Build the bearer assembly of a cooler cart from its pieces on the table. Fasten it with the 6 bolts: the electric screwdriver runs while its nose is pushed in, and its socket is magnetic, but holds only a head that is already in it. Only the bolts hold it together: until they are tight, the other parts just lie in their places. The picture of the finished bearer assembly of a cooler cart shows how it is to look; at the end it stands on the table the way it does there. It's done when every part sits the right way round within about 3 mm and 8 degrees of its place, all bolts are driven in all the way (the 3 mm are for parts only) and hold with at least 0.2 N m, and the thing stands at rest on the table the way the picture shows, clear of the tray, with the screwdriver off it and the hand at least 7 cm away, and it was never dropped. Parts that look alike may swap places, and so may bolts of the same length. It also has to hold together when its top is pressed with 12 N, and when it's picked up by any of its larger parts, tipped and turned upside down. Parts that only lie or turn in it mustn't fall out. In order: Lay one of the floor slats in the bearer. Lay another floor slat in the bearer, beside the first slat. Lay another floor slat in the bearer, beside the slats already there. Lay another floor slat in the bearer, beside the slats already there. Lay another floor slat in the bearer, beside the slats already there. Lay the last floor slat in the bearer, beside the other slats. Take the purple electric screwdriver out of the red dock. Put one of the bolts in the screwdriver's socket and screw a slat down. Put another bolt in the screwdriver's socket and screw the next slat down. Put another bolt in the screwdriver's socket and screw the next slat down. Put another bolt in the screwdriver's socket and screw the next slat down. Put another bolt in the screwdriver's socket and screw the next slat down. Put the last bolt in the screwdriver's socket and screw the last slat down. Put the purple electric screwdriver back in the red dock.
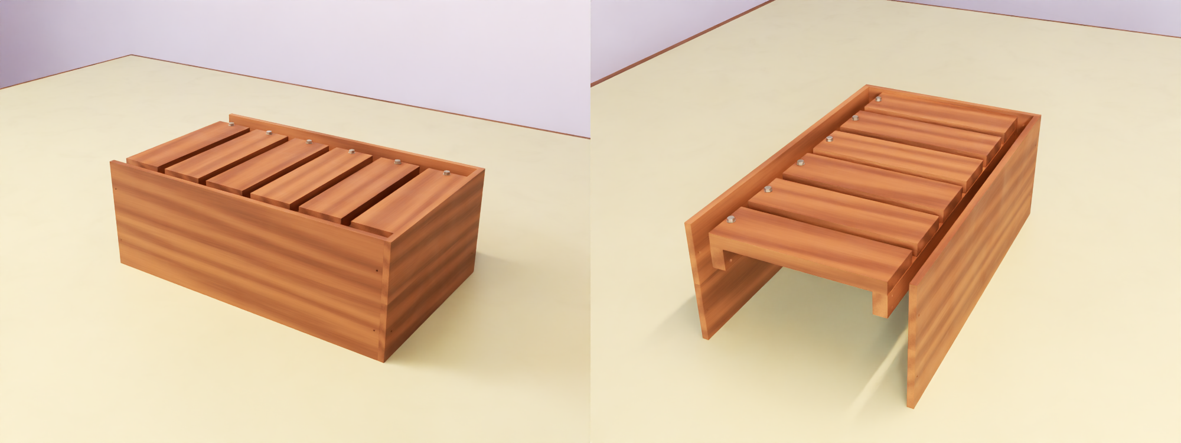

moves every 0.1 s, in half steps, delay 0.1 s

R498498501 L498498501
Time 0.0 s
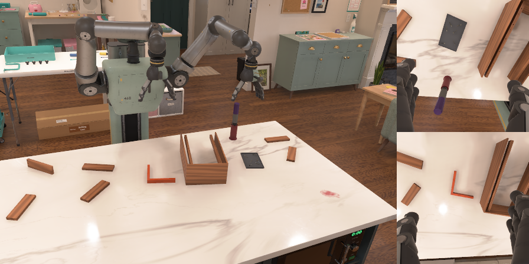C528 R459651611500600500592500539126t500425645i523574647m500574647r477574647e383582623 L565659646500600500408500461126t500576645i523426647m500426647r477426647e525587711

hold
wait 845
R496498501 L496496501
R496490501e502492499 L496488501e501490496
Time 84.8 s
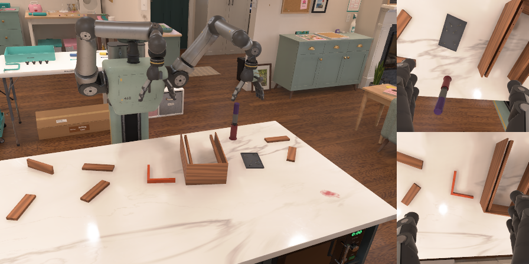C528 R459651611499600500592501539126t500425645i523574647m500574647r477574647e383582624 L565659646500600500408500461126t500576645i523426647m500426647r477426647e525587711

R498476501e502478499 L498474501e501478496
R497464503e502464499 L498462501e503464497
R497454503e502454499 L497454503e503454497
R496444501e503446497 L497446503e503446497
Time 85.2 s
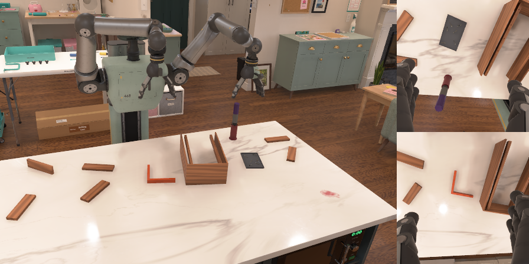C528 R459646611499600500592500539126t500425645i523574647m500574647r477574647e383578624 L565654645500600500408500461126t500576645i523426647m500426647r477426647e525582711

R496436501e503438497 L496436501e503438497
R498434501e504430495 L496430501e505430497
R498432501e502420492 L498428501e507422498
R498432501e502414488 L498432501e511416499
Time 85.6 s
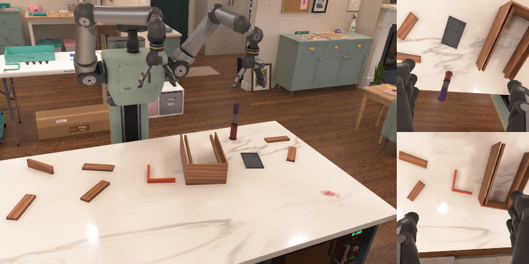C528 R459633611500600500592500539126t500425645i523574647m500574647r477574647e383567625 L565641646500600499408500461126t500576645i523426647m500426647r477426647e524571711

R499434502e501410484 L498436499e512410502
R498440501e500408479 L498440499e512406502
R498450499e499412475 L498450499e511408503
R498462499e498420472 L498460499e511414503
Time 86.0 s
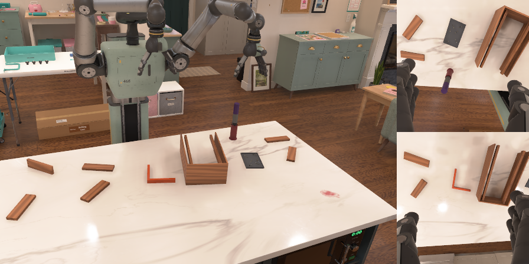C528 R459619611501600500592499539126t500425645i523574647m500574647r477574647e383556627 L565627646501600498408500461126t500576645i523426647m500426647r477426647e524561710

R498474501e498432472 L498472499e511428503
R498486501e499450475 L498486501e511446503
Re499468481 Le511468503
hold
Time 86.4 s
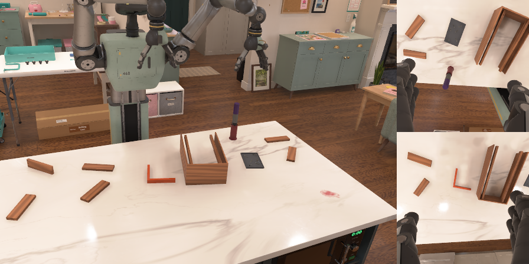C528 R459613611500600500592500539126t500425645i523574647m500574647r477574647e383547625 L565621646500600499408500461126t500576645i523426647m500426647r477426647e524551710

L496498501
hold
hold
hold
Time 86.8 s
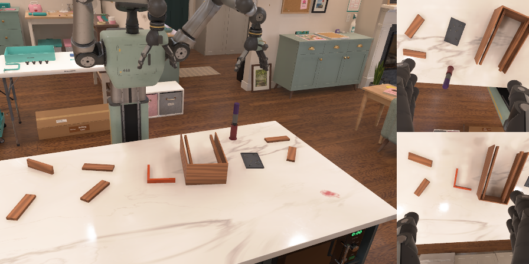C528 R459614610499600500592501539126t500425645i523574647m500574647r477574647e383545623 L565621646500600500408500461126t500576645i523426647m500426647r477426647e525549711

hold
hold
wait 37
R496502501t500502500i500498500m500498500r500498500
R491510495500502500500t500506500i500494500m500494500r500494500
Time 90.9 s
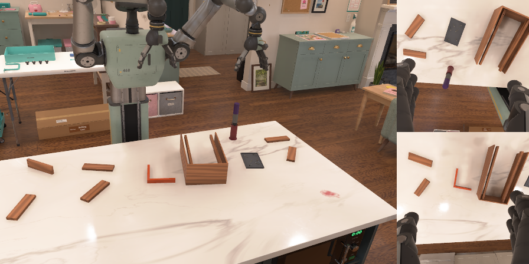C528 R459613610499600500592501539126t500425645i523574647m500574647r477574647e383545624 L565621646500600500408500461126t500576645i523426647m500426647r477426647e525549711

R483524487t500509500i500491500m500491500r500491500e483504487
R473544473501506498500t500510500i500490500m500490500r500490500e470504483
R463558464499508498500t500510500i500490500m500490500r500490500e464510474
R454570457498508499500t500508500i500490500m500490500r500489500
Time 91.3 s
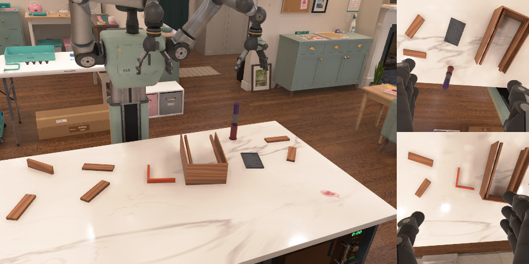C528 R455621606500600500593500536110t500435646i523563647m500563647r477563647e379546621 L565621646500600500408500461126t500576645i523426647m500426647r477426647e525549711

R451574456500508500500t500506499i500489499m500489499r500489499
R451578456501510498500t500506499i500489499m500489499r500489499
R451578456501510498500t500506500i500489500m500489500r500490500
R451576454498510499500t500508499i500489500m500489500r500489500
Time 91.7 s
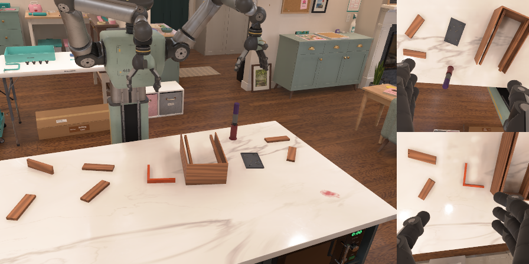C528 R445638596500600500595500530089t500443645i523550646m500550646r477549646e370552610 L565621645500600500408500461126t500576645i523426647m500426647r477426647e525550711

R451580454498510499500t500509499i500494500m500494500r500494500
R453580456500510500500t500510500i500495500m500495500r500495500
R451580456501510498500t500510500i500497500m500497500r500497500
R451576454499510498500t500500501i500498500m500498500r500498500
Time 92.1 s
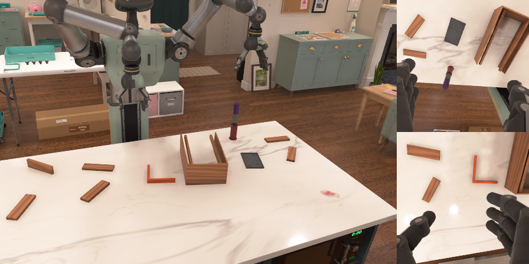C528 R435656586500600500597500522072t500452645i523541646m500541646r477541646e363561600 L565621646500600500408500461126t500576645i523426647m500426647r477426647e525550711

R451574454498510499500t500510500i500492500m500492500r500492500e475536472
R451576454498508499500t500524496i500486498m500486498r500486498
R455574455498508499500t500536491i500481497m500481497r500481497
R456578458500510500500t500499500i500503501m500503501r500503501e474568463
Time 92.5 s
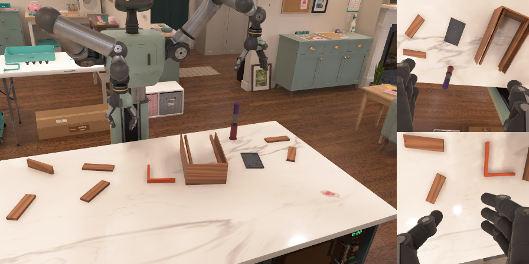C528 R425673575501600500599499516047t500467644i523531646m500531646r477531646e357570593 L565621646500600500408500461126t500576645i523426647m500426647r477426647e525549711

R454580457500510500500t500487502i500511502m500511502r500511502e468578461
R453580456499510498500e463582464
R453574455498510499500t500490501
R453578455498510499500e475568480
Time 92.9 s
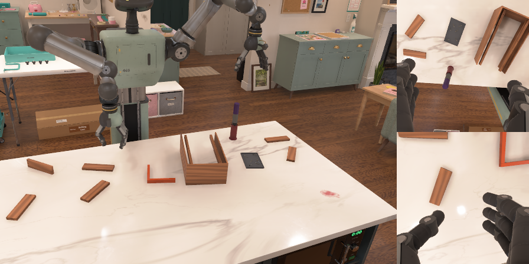C528 R416690565501600500600499508057t500463645i523537647m500537647r477537647e350586585 L565621645500600500408500461126t500576645i523426647m500426647r477426647e525549711

R455578455498510499500e474574484
R455580455498510499500
R456578451499510498500
R454578451499510498500e486562492
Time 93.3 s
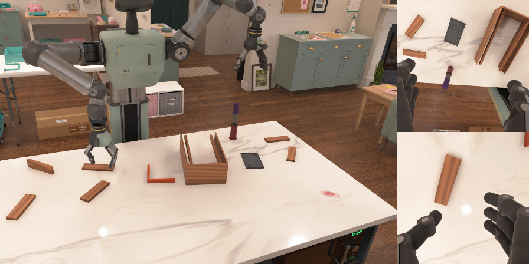C528 R406708555501600499600499501061t500460645i523539647m500539647r477539647e344600582 L565621645500600500408500461126t500576645i523426647m500426647r477426647e525550711

R456574458498508499500
R458568465500508500500
R467552469498506499500
R477538480498504499500
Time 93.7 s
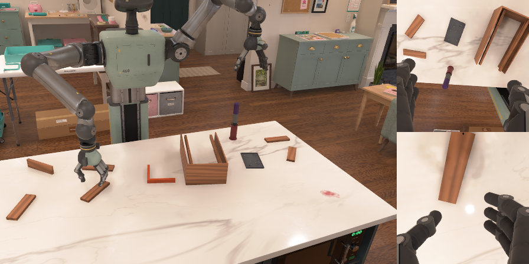C528 R397723546502600500600498494061t500460645i523539647m500539647r477539647e342611580 L565621645500600500408500461126t500576645i523426647m500426647r477426647e525550711

R488520490
R495506496500502500500
hold
R499498502
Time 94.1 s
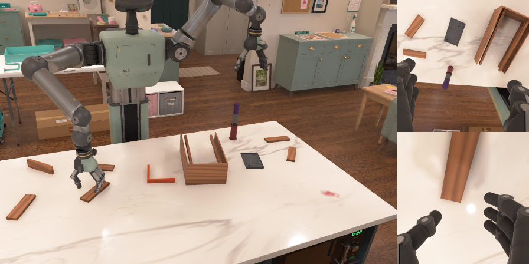C528 R395728543502600499600498492061t500460645i523539647m500539647r477539647e342615580 L565621645500600500408500461126t500576645i523426647m500426647r477426647e525550711

hold
hold
B498494500
B494483500
B489471500
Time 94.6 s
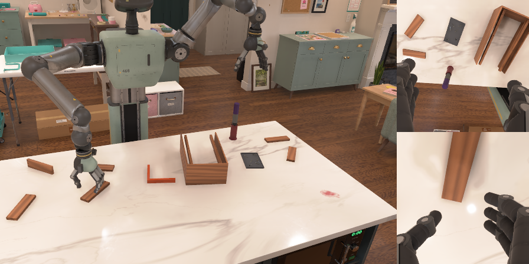C528 R394727543501600499600499492061t500460645i523539647m500539647r477539647e341615580 L564622645500600500408499461126t500576645i523426647m500426647r477426647e524550711

B485460500
B482451500
B480445500
B479442500
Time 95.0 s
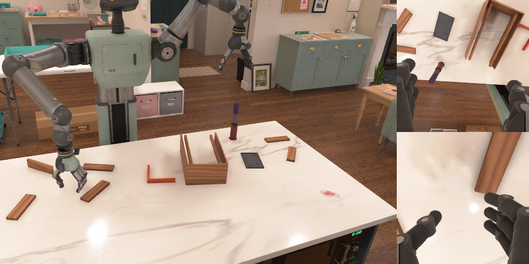C528 R373728542502600499600498492061t500460645i523539647m500539647r477539647e323615579 L543621645500600500408500461126t500576645i523426647m500426647r477426647e506549711

B479442500
B479442500
B481446500
B483453500
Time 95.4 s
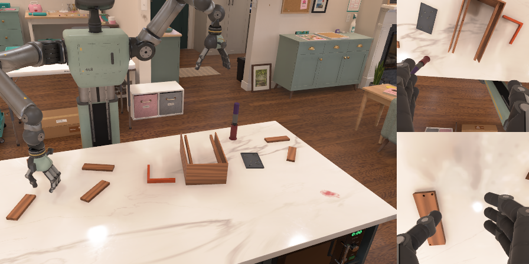C528 R346728541502600499600498492061t500460645i523539647m500539647r477539647e296615578 L516621643500600500408500461126t500576645i523426647m500426647r477426647e479550709

B486462500
B490472500
B494483500
hold
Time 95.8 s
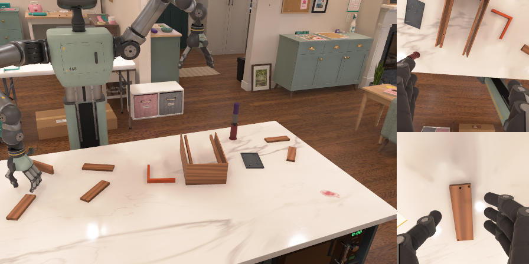C528 R329728540502600499600498492061t500460645i523539647m500539647r477539647e278615577 L499620642500600500408500461126t500576645i523426647m500426647r477426647e461550708

hold
hold
hold
hold
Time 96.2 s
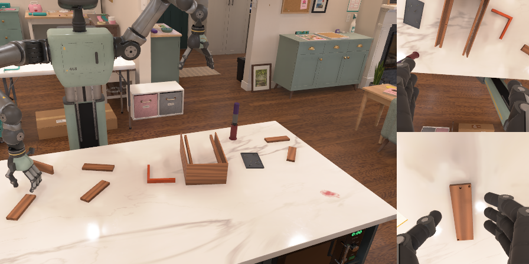C528 R330728540502600499600498492061t500460645i523539647m500539647r477539647e277615577 L501622642500600500408500461126t500576645i523426647m500426647r477426647e460550707

hold
hold
hold
hold
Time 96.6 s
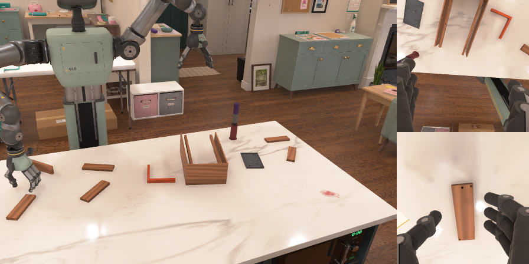C528 R329728540502600499600498492061t500460645i523539647m500539647r477539647e277615577 L499621642500600500408500461126t500576645i523426647m500426647r477426647e459550708

hold
hold
hold
hold
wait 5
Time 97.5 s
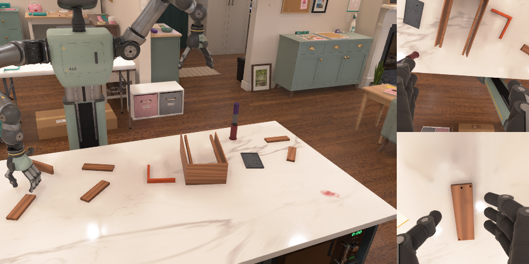C528 R330728540502600499600498492061t500460645i523539647m500539647r477539647e277615577 L500621642500600500408500461126t500576645i523426647m500426647r477426647e459550708

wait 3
R498502499
R499508498
R499516496
R498522493e507528498
R497522495 Le500500494
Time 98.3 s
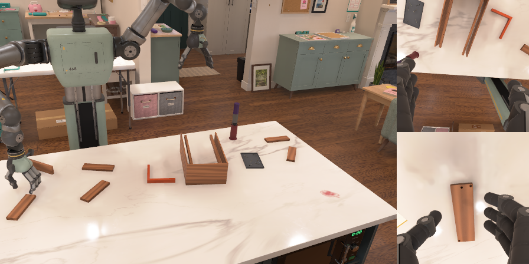C528 R330730539502600499600498492061t500460645i523539647m500539647r477539647e278616576 L500621642500600500408500461126t500576645i523426647m500426647r477426647e459550708

R498518501e505522497
R500508500 Le505492497
Re502512499
hold
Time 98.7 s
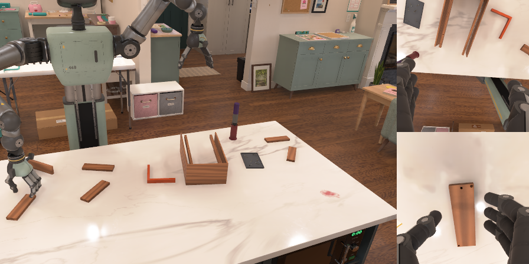C528 R329734538502600499600498492061t500460645i523539647m500539647r477539647e278621576 L500621642500600500408500461126t500576645i523426647m500426647r477426647e460549708

hold
hold
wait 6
Rt500501500i500499500m500499500r500499500
R499504502
